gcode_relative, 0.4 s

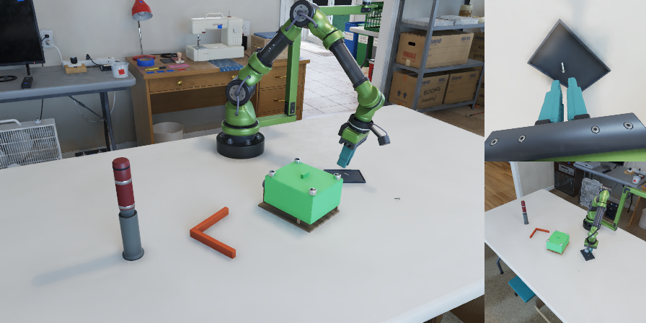R 304 210 45, -22 -11 -97, 45 -89 0, 12. Camera 1163 -548 581, -81 39 -44, 43 90 1

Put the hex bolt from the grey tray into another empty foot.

G91 G1 X0.0 Y0.0 Z-6.0
